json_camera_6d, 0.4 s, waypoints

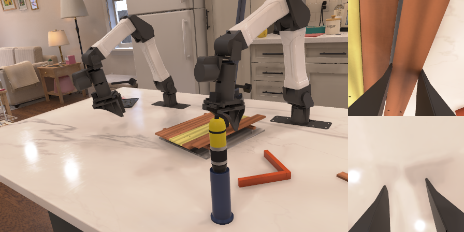R -215 -16 1233, 28 90 32, 1 33 -94, 49. L 181 32 929, -3 97 22, 61 19 -76, 34. Camera 411, -10 -94 -32
{"right": {"position": [-0.215, -0.016, 1.233], "rotation": [0.960, -0.265, -0.086, 0.008, 0.333, -0.943], "gripper": 0.049}, "left": {"position": [0.181, 0.032, 0.929], "rotation": [0.788, -0.109, 0.606, 0.614, 0.194, -0.765], "gripper": 0.034}}

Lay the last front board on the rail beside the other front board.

{"right": {"position": [-0.214, -0.016, 1.234], "rotation": [0.960, -0.267, -0.086, 0.008, 0.334, -0.943], "gripper": 0.049}, "left": {"position": [0.181, 0.039, 0.931], "rotation": [0.786, -0.111, 0.608, 0.618, 0.188, -0.764], "gripper": 0.032}}
